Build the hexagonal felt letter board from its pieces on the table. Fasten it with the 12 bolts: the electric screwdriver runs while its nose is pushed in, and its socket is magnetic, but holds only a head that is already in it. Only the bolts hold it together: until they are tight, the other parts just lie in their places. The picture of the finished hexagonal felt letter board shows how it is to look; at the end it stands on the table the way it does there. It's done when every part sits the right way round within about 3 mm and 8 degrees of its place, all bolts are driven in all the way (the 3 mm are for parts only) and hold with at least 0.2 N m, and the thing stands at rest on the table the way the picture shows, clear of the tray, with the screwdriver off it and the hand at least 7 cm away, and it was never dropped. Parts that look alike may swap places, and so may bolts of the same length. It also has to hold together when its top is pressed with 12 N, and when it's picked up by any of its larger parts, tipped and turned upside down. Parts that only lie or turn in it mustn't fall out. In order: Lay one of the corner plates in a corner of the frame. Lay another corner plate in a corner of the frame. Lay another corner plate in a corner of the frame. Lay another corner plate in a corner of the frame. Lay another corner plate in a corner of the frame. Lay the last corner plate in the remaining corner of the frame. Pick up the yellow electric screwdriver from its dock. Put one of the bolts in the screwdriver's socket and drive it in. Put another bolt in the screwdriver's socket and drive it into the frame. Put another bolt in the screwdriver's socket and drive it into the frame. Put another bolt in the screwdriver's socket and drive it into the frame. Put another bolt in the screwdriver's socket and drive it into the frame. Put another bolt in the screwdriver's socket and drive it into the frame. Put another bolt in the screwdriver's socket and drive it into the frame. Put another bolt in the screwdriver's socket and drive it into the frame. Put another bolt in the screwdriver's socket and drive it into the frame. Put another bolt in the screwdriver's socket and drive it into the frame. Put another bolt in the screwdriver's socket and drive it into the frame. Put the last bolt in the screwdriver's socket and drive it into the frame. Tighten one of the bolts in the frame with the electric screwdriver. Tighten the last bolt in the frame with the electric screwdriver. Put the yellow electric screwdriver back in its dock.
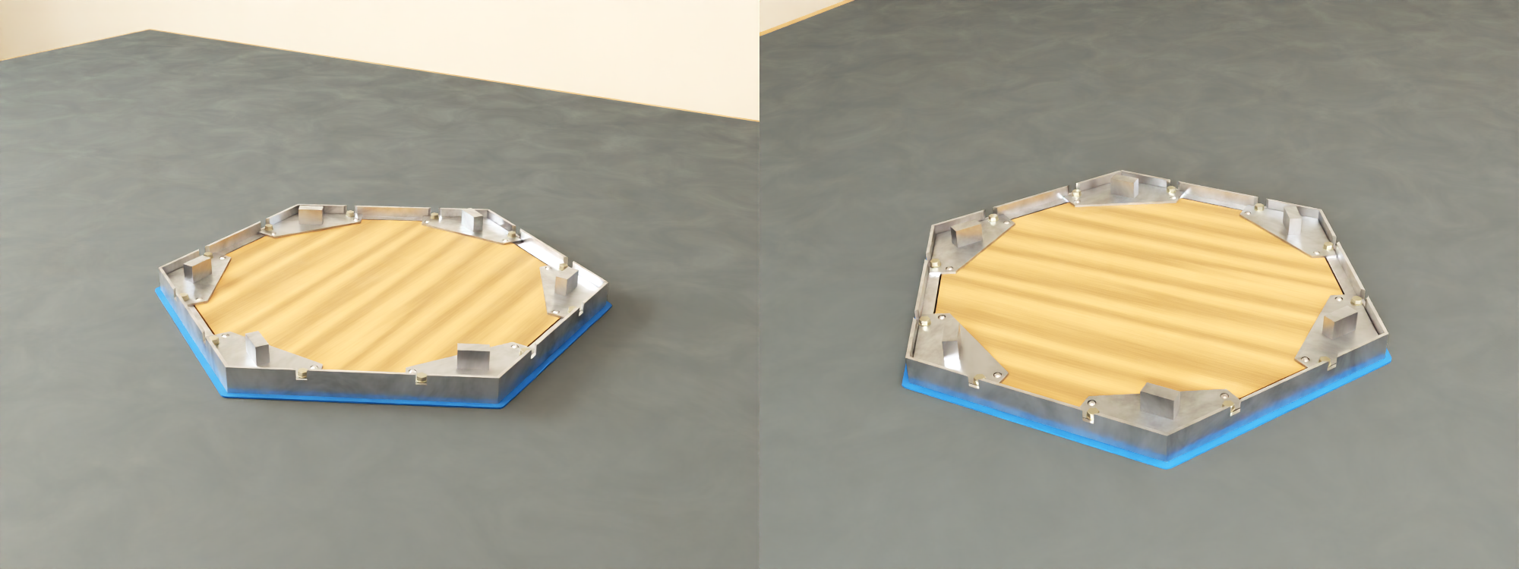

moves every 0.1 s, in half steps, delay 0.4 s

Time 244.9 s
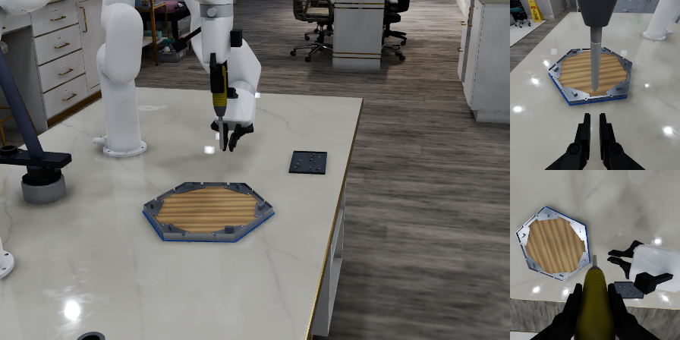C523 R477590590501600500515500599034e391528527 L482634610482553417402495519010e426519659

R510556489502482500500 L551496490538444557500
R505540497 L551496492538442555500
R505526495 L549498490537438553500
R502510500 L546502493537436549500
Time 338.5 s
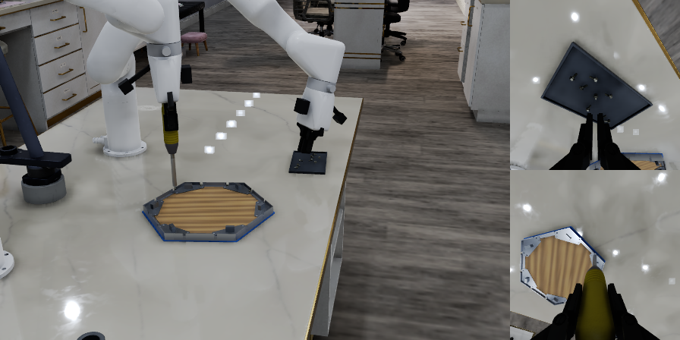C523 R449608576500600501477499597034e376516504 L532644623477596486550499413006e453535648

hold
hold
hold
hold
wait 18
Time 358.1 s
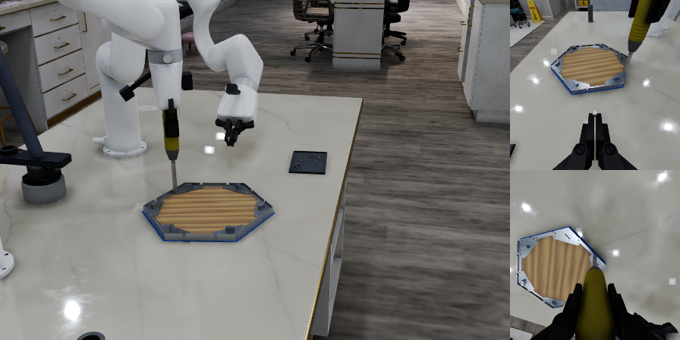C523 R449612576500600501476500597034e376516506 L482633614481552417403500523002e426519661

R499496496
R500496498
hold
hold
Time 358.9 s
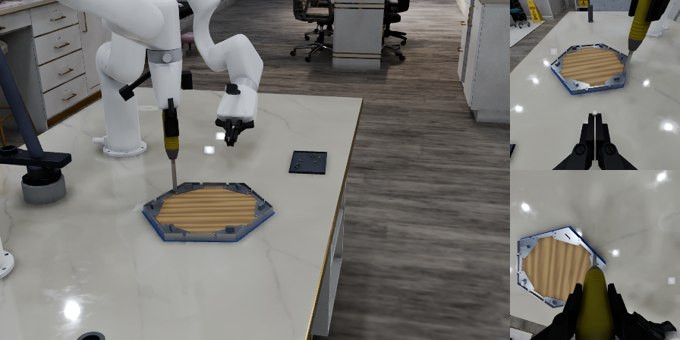C523 R449612575500600501476499597034e376516505 L482633614481552417403500523002e426519661

hold
hold
R500502498
R500506498
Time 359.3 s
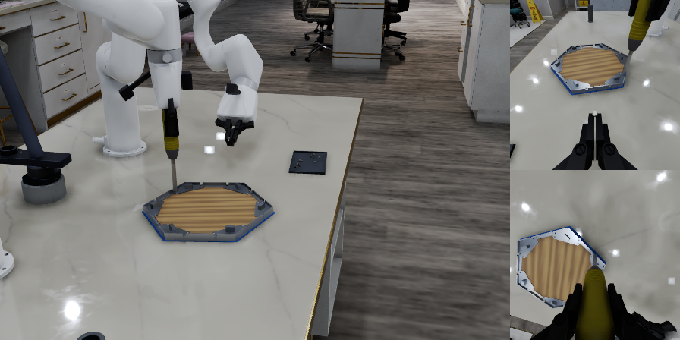C523 R449612575500600501476499597034e376516505 L482633614481552417403500523002e426519661

R498510499
R498514499
R498514499
hold
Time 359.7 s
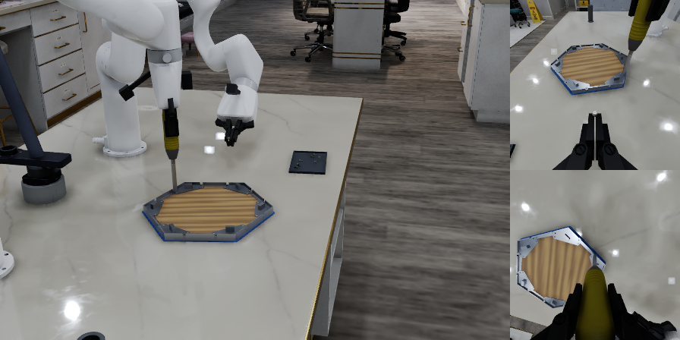C523 R449612575500600501476499597034e376516505 L482633614481552417403500523002e426519661

hold
R498508499
R498504499
R498498500
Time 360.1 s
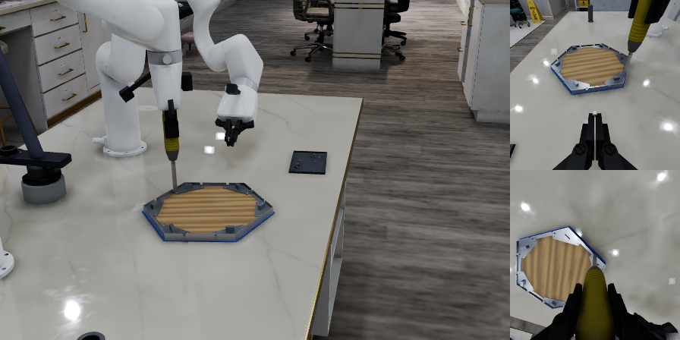C523 R449613575500600501476499597034e376516506 L482633614481552417403500523002e426519661

R498498500
hold
hold
hold
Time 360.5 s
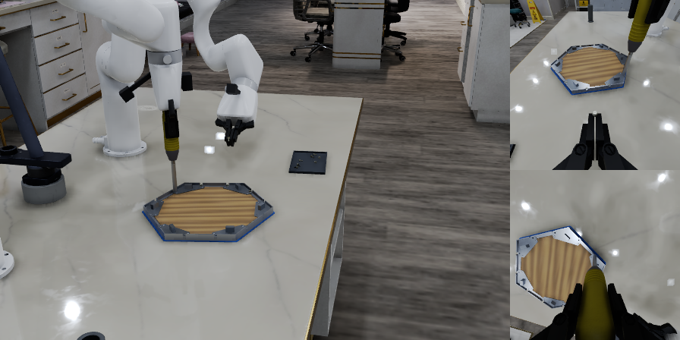C523 R449612575501600501476499597034e376516506 L482633614481552417403500523002e426519661

R500502500
hold
hold
hold
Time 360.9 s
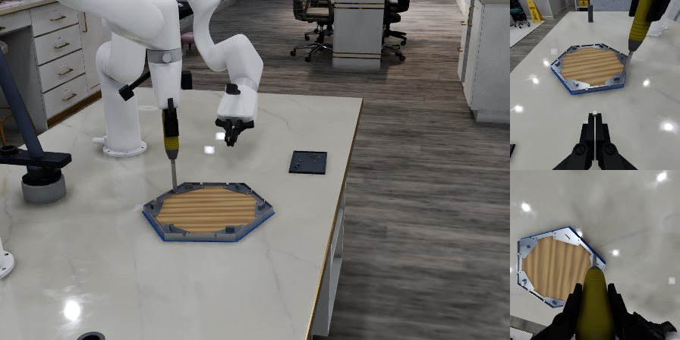C523 R449612575500600501476499597033e376516505 L482633614481552417403500523002e426519661

hold
hold
hold
hold
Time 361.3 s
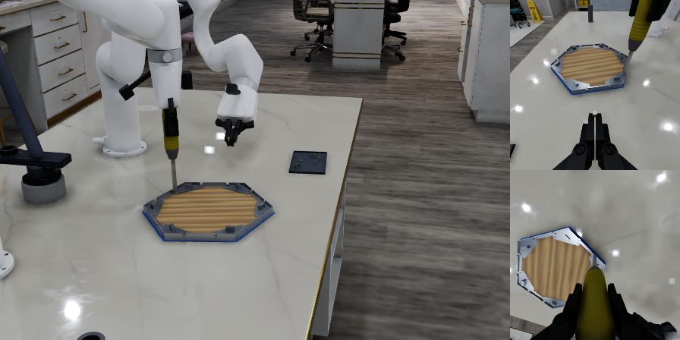C523 R449612575500600501476499597034e376516506 L482633614481552417403500523002e426519661

hold
hold
hold
hold
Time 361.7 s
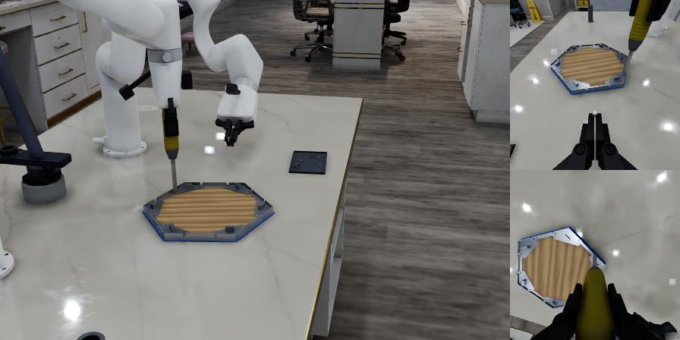C523 R449612575500600500476500597034e376516506 L482633614481552417403500523002e426519661

hold
hold
hold
hold
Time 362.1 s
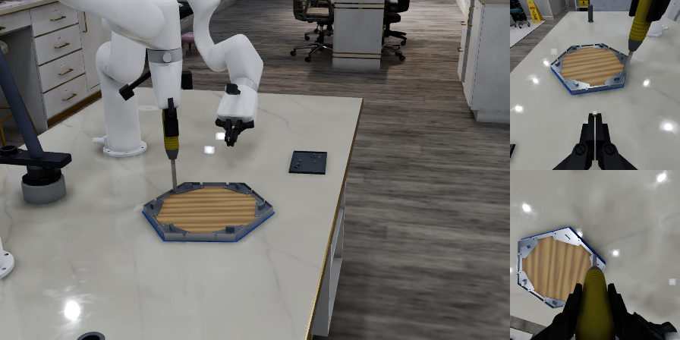C523 R449612575500600501476499597034e376516506 L482633614481552417403500523002e426519661

hold
hold
hold
hold
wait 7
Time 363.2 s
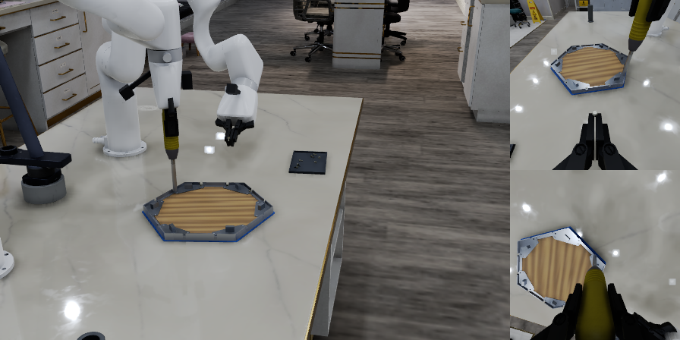C523 R449612575500600501476499597034e376516506 L482633614481552417403500523002e426519661

hold
hold
hold
hold
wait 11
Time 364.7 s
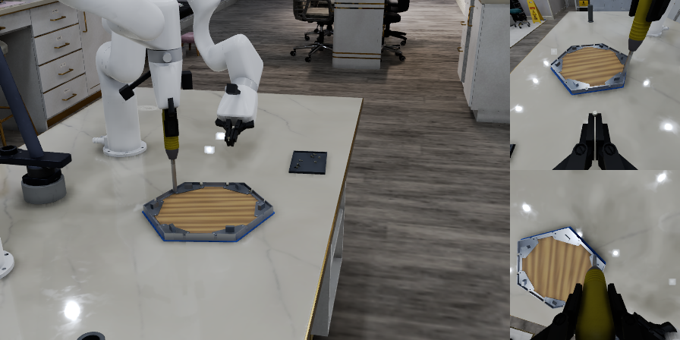C523 R449612575500600501476499597034e376516506 L482633614481552417403500523002e426519661

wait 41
R500502500500496500500
R500500502500482500500
R500498502500478500500
R500498502500500498500
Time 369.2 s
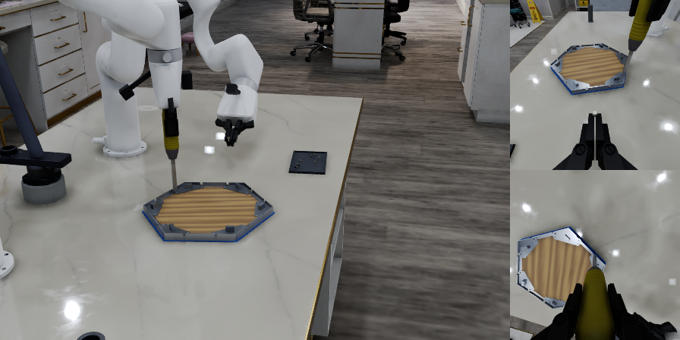C523 R449612575500600501476499597034e376516506 L482633614481552417403500523002e426519661

R500496502500516500500
R502494500500498500500
R502492500502482500500
R502490500500492500500
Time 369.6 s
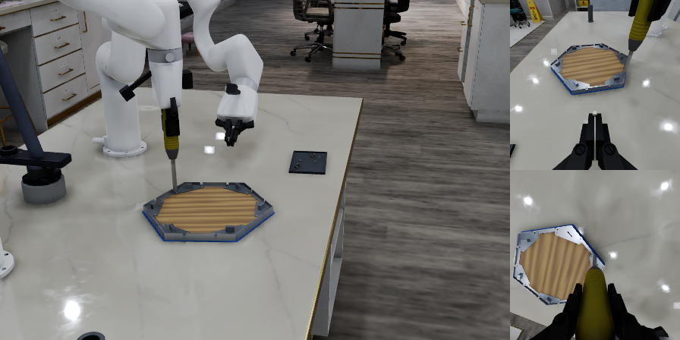C523 R449612575500600500467500594034e376516506 L482633614481552417403500523002e426519661

R502488501500506500500
R500488500500508498500
R500490498
R498490500
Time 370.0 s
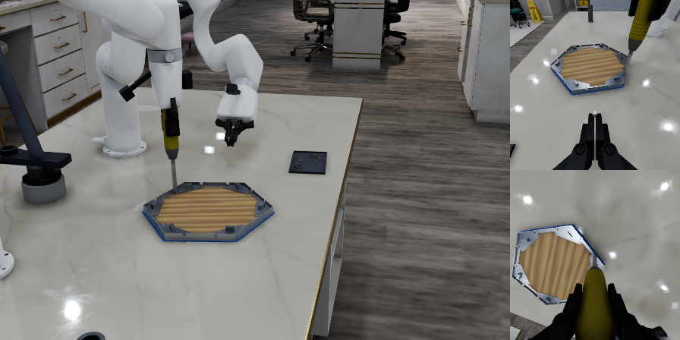C523 R449611575500600501466499594034e376516505 L482633614481552417403500523002e426519661

R500492502
hold
R500498500
hold
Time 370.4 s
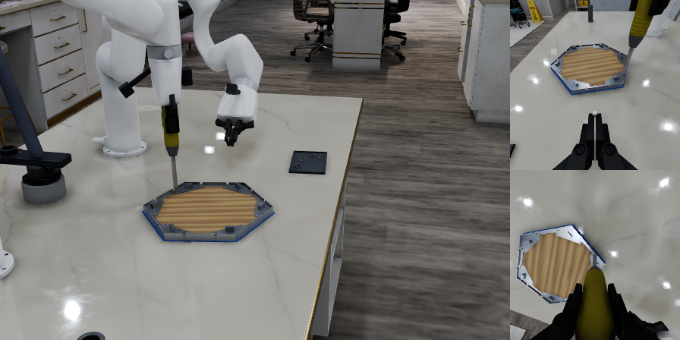C523 R449609575501600501470500595034e376516505 L482633614481552417403500523002e426519661

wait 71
R502496501
R509490504500506500500
R522480507502512500500 L500500498
R540466513502522501500 L500500490498500500500
R559450521500534502500 L496500476
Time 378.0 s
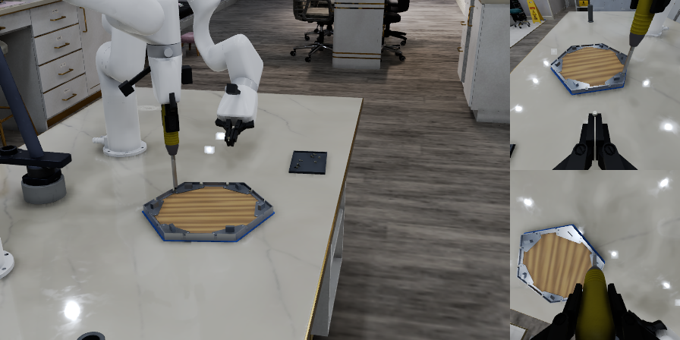C523 R449609575501600501470500595034e376516505 L482633614481552417403500523002e426519661

R571440528500540500500 L490498457
R575440531500542500500e531524558 L486498444
R575440529500542500500 L486500442
R566446533500538500500 L490500451
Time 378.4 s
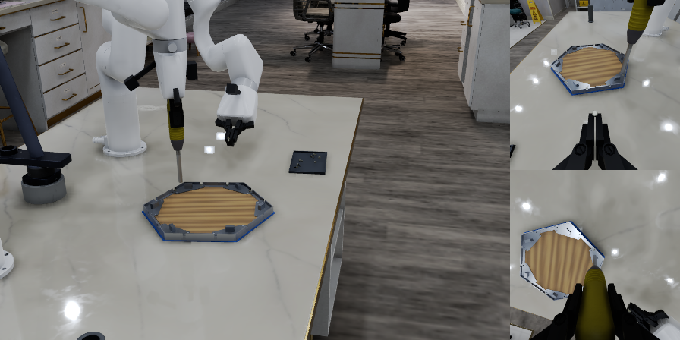C523 R454605577500600501478499598034e377517507 L482633613481552417403500523002e427519661

R552464543500528500500 L493498463
R536488545500516500500 L497500478
R520500538 L498500490
R510500524
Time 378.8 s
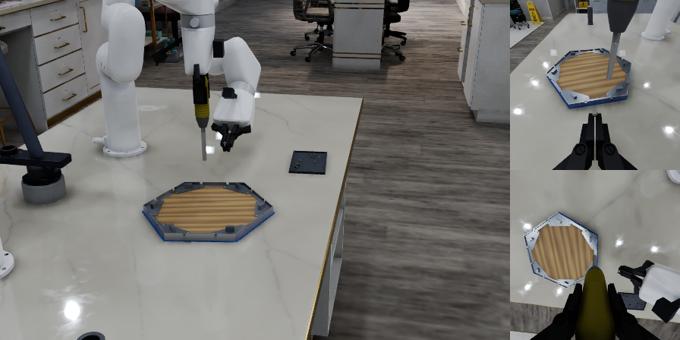C523 R469593583500600501509499600034e384522519 L479633603480552417403500523002e426518658

R504498509
hold
hold
hold
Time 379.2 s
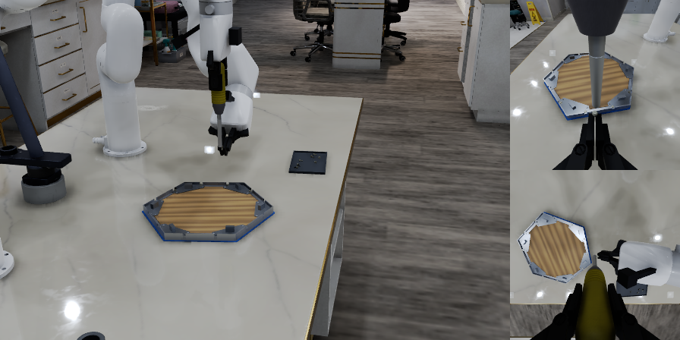C523 R477589592500600501523499597034e392530529 L478633597480552417403500523002e425518657

hold
hold
hold
hold
